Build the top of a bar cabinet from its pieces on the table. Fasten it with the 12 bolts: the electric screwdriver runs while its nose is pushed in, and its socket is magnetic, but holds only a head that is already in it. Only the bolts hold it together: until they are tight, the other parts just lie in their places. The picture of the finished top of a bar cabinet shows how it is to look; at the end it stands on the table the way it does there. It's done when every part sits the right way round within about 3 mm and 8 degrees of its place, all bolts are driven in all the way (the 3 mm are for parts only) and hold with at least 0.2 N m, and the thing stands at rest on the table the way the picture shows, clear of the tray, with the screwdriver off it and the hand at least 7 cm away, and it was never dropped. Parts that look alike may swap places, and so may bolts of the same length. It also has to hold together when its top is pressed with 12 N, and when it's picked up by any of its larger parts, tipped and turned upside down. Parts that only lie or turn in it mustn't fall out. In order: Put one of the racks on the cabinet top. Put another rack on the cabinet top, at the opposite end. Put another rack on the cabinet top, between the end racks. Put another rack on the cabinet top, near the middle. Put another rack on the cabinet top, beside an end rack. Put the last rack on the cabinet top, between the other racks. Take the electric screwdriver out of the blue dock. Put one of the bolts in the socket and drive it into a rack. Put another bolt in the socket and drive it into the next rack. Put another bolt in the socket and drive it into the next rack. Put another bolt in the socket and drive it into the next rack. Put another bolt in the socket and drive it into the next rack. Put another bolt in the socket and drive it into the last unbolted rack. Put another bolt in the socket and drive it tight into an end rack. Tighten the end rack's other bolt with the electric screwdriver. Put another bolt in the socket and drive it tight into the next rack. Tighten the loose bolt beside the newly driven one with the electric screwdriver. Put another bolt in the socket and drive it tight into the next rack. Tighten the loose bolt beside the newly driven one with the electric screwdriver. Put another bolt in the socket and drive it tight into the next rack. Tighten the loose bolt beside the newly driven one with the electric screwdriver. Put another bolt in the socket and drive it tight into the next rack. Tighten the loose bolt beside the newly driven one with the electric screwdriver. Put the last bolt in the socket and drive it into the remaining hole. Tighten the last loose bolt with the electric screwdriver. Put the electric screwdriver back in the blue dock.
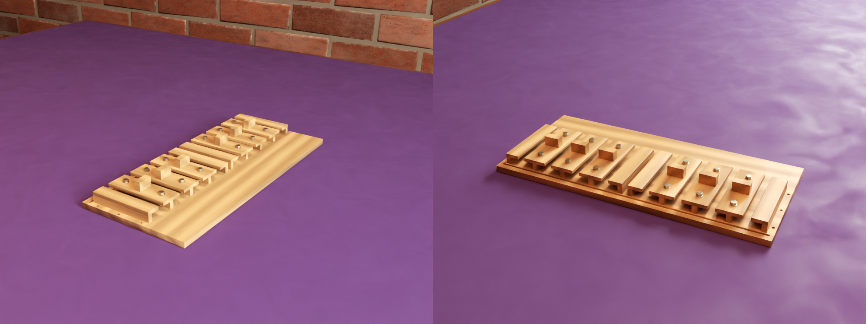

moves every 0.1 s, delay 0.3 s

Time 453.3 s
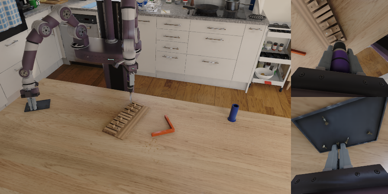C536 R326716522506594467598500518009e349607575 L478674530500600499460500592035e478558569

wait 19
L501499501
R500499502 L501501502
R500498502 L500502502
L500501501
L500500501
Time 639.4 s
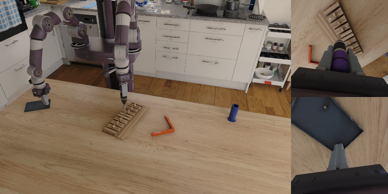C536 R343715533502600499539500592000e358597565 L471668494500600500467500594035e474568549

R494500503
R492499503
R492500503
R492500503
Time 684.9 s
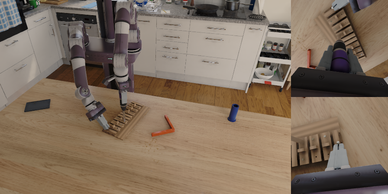C536 R448711474552579467446500416002e404622545 L470677491500600500466500594035e473574543

hold
L500503501
hold
hold
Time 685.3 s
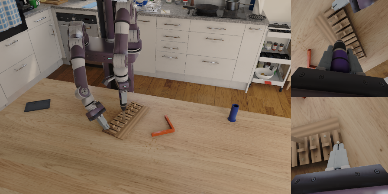C536 R448711474552578467446500416002e404622545 L470677491500600500466500594035e473574543

hold
L500504501500501500500
L500503501
hold
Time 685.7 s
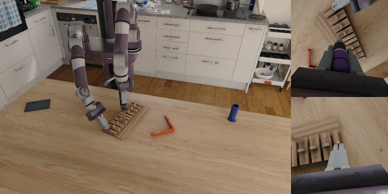C536 R448711474553578467447500416002e404622545 L470677491500600500465500594035e473574543

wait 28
L499499501
L499494501
L496488504500501500500
L492479507500503500500
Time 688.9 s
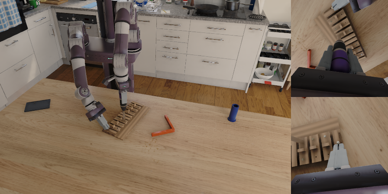C536 R448711474552578467446500416002e404622545 L470677491500600500467500594035e473574543

L487475512501504500500
L485480514500505500500
L485487515500505500500
L485491515501505501500
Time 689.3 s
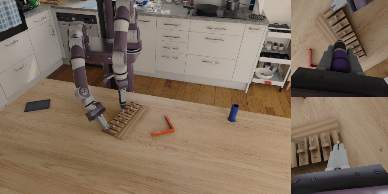C536 R447711474552578467447500416002e404622545 L468671493501600500469501595035e472570548

L487496513501504501500
L490499509500502500500
hold
L498499502
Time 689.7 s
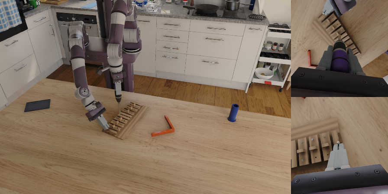C536 R447711474552578467446500416002e404622545 L462667499500600500476500597035e470566553

hold
L499498501
hold
hold
hold
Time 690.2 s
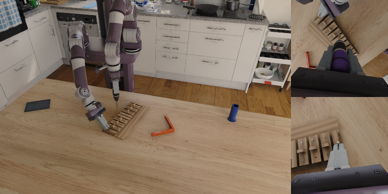C536 R447711474552578467446500416002e404622545 L460667500500600500477500597035e469565553

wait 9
L499500500
L498503499
L497507497
L497511495
L497513495
L497510496
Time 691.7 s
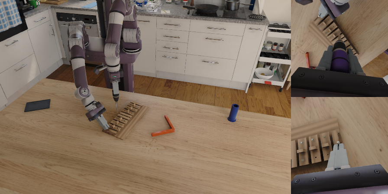C536 R447711474552578467446500416002e404622545 L460669500500600500477500597035e469567552

L497506498
L499502499
L500501500
L500500500
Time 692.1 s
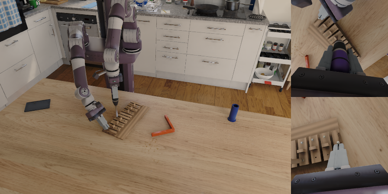C536 R447711474552578467446500416002e404622545 L459674498500600500477500597035e468570548

L499500500
hold
L499499500
hold
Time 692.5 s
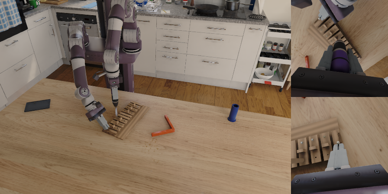C536 R447711474552578467446500416002e404622545 L459675497500600500477500597035e468571548

L500499501
hold
L500499502
L500499502
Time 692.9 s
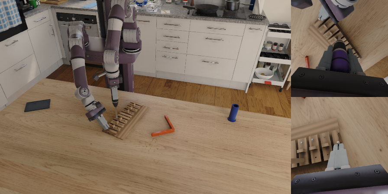C536 R447711474552578467446500416002e404622545 L459675497500600500477500597035e468571548

L499499502
hold
L498499500
hold
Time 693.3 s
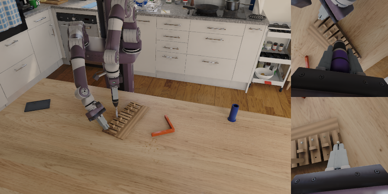C536 R447711474552578467446500416002e404622545 L459675498500600499477501597035e468570548

L499499500
L500499501
L500501501
L500504501
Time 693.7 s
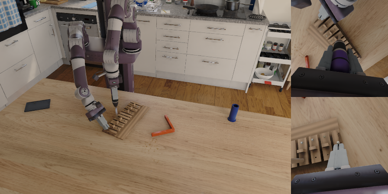C536 R447711474552578467446500416002e404622545 L459675498501600500477500597035e467571548

L499506501
L499506501
L499506501
hold
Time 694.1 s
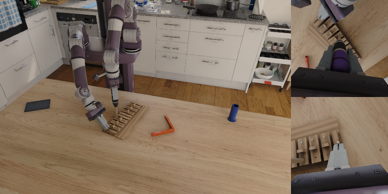C536 R447711474552578467446500416002e404622545 L459676498500600500477501597035e467571548

hold
hold
L500504501
hold
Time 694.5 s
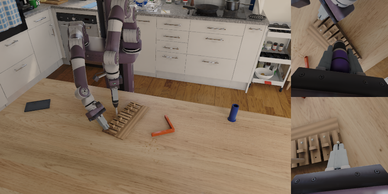C536 R447711474552578466446500416002e404622545 L459676498501600500477500597035e467572547

hold
hold
hold
hold
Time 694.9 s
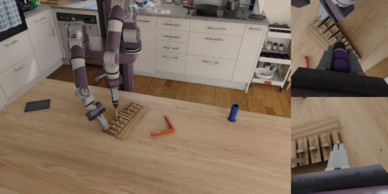C536 R447711474552578466446500416002e404622545 L459677498500600500477500597035e467572547

hold
hold
L499504501
hold
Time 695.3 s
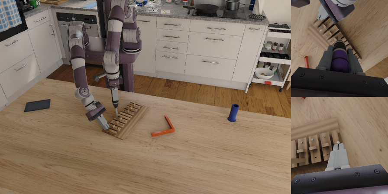C536 R447711474552578467446500416002e404622545 L459677498500600500477500597035e467572547

hold
hold
hold
hold
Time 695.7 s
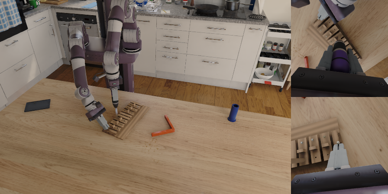C536 R447711474552578467446500416002e404622545 L459677498501600500477500597035e467572547

hold
hold
hold
hold
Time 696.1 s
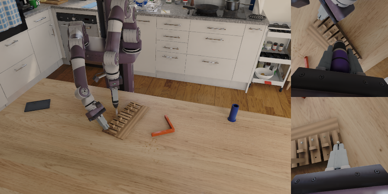C536 R447711474552578467446500416002e404622545 L459677498501600500477500597035e467572547

hold
hold
hold
hold
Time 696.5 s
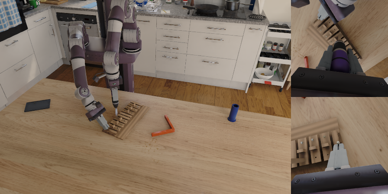C536 R447711474552578467446500416002e404622545 L459677498501600500477500597035e467572547

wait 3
L500500501
L500495501
L498489502500500502500
L496483503500501503500
L493478505500501505500
L492481508499501507500
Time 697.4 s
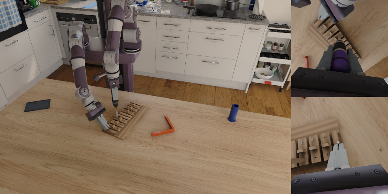C536 R447711474552578467446500416002e404622545 L459675498500600500477500597035e468571548

R499504502 L491486511499501510500
R499502502 L489489513498502512500
R495494505500499501500 L487492515498502513500
R490484509500498502500 L486493516498502514500
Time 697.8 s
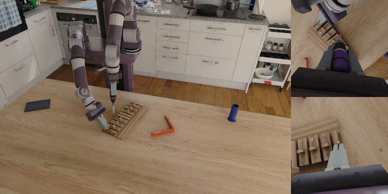C536 R447711474552578467446500416002e404622545 L455668501489599499479499598035e470566553

R482478514500496503500 L485493517499503515500
R474481520501494504500 L485494517498503515500
R467486526501491505500 L485496516497502514500
R462490531501487507500 L485497516497502514500
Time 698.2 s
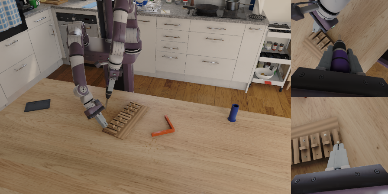C536 R444706476551580468449498414002e402614546 L450666507469595497482498598035e473563559

R458494534502485508500 L484498516498502514500
R457498536503483509500 L483499516498502515500
R455499538503482509500 L482501515498502514500
R454499539503482508500 L482502514497502513500
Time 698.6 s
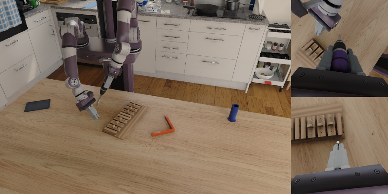C536 R429702488548584476463495407002e395602548 L443665513451587494486498599035e475563562

R455499538503482507500 L483505512497501511500
R456500536504482507500 L483507510498501509500
R461500532503484506500 L484508507499501507500
R468500527503487504500 L487508504499501505500
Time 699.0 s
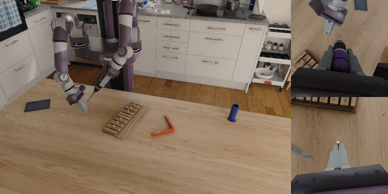C536 R410702503543590490488495401002e385594550 L436667518435576492488500599035e476566562

R477499520503490503500 L490506502
R484500514502493502500 L493504502500500501500
R491500508501496501500 L497502501
hold
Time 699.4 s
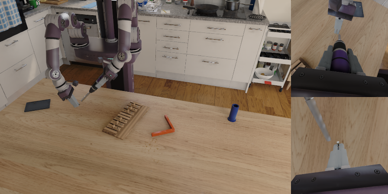C536 R397702514538593502507499400002e379591552 L430671519430571492489500599035e474570560

R500499502500499501500 L500499501
hold
R500499501
hold
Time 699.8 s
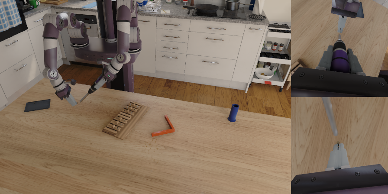C536 R394702516537593504511500401002e377591552 L429672519430571492489500599035e474571559

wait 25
R500500501 L500499501
Re499499494 Le500499494
hold
Re499497493 Le499495490
Le499495488
